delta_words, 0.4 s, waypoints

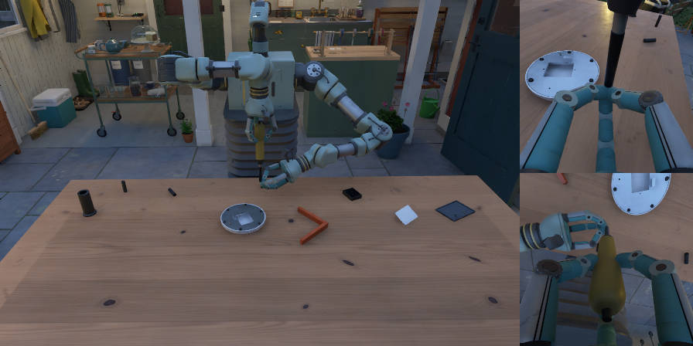R -7 521 1114, 0 100 2, -97 0 26, 23, tips 0 -19 145, 18 10 145, -17 9 145. L 3 708 1114, -90 32 -30, -43 -55 71, 0, tips 0 5 143, 5 0 143, -5 -4 143. Base. Camera 1545, -1 51 86, 100 1 0

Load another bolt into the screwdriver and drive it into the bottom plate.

R down 1 near 1 cw 23 close 15t502529482i466477472m527484482 L up 1 tipaway 0 open 32t500479484i471514473m529518472 B500500500
